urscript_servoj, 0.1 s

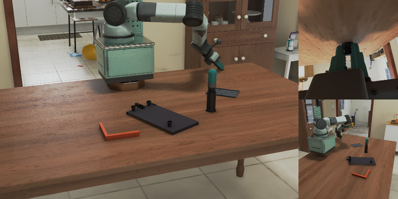R joints -58 87 53 98 27 -42 99, -76 592 23, -12 70 -71, -98 -18 0, 13. Camera 1975 -530 685, -89 30 -35, 32 95 -1
servoj([-1.0122, 1.5122, 0.9170, 1.7104, 0.4718, -0.7260, 1.7354])
rq_move(219)

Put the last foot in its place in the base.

servoj([-0.9941, 1.4945, 0.9487, 1.7093, 0.5758, -0.6942, 1.6200])
rq_move(254)
